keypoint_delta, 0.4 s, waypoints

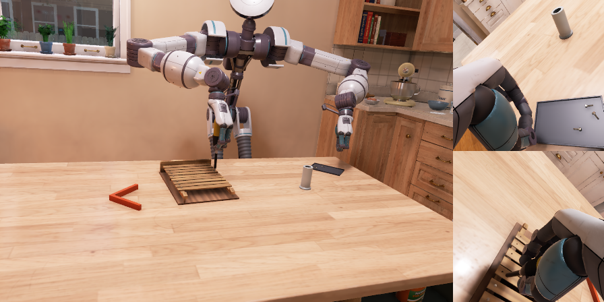R -7 379 1353, -19 97 12, 36 18 -92, 18, tips 22 40 153, 34 77 154, 9 80 154. L 569 444 1613, 0 100 0, 6 0 100, 0, tips 24 -50 133, 28 -64 135, 9 -55 88. Base. Camera 539, 2 29 96, 100 -8 0

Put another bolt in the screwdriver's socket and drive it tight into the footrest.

R506500501505504483497498511t500523492i499493498m500487495 L500500500500500500500500500t500498499i500501499m500500500
